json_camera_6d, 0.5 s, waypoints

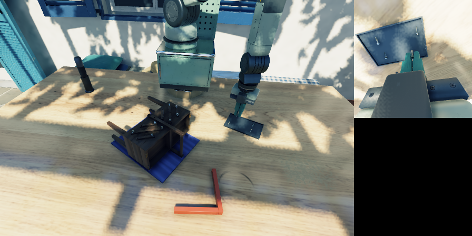R 267 -25 727, 0 74 67, -83 -37 42, 6. Camera 502, 1 -75 -66
{"arm": {"position": [0.267, -0.025, 0.727], "rotation": [-0.558, 0.560, -0.613, -0.830, -0.373, 0.416], "gripper": 0.006}}

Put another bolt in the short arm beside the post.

{"arm": {"position": [0.158, -0.060, 0.627], "rotation": [-0.158, 0.883, -0.442, -0.986, -0.116, 0.120], "gripper": 0.000}}
